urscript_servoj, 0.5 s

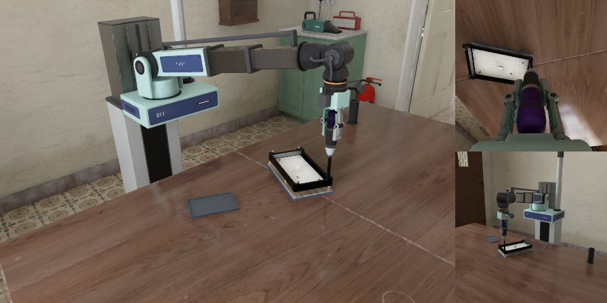R joints -13 98 147 147 0 -97 -67, 778 171 207, 0 0 -100, 99 -17 0, 32. Torso joints 605. Base. Camera 1396 -670 658, -72 53 -44, 61 79 -5
servoj([-0.2299, 1.7019, 0.147, 0.147, -0.0012, -1.6987, -1.1725])
rq_move(169)
set_torso([0.605])
set_base([0.000, 0.000, 0.0000])

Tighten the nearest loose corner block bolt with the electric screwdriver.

servoj([-0.2303, 1.7165, 0.148, 0.148, 0.0001, -1.7155, -1.1709])
rq_move(195)
